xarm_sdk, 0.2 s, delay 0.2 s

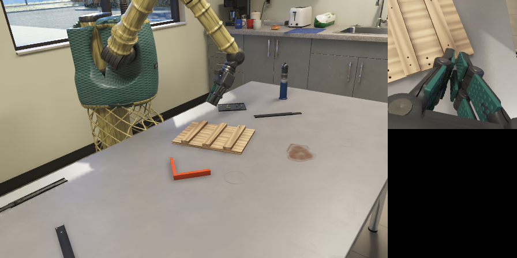R 593 -362 878, -43 -41 -80, -68 73 0, 6. Base. Camera 831 -1717 1374, -22 88 -42, 98 21 -6
arm.set_servo_cartesian([593.3, -361.6, 878.2, 180.0, -36.6, -136.8])
arm.set_gripper_position(47)
base.move(0.0, 0.0, 0.0)

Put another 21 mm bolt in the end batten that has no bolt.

arm.set_servo_cartesian([568.9, -395.2, 885.3, 179.5, -65.8, -133.5])
arm.set_gripper_position(0)
base.move(-0.1, 0.0, 0.0)
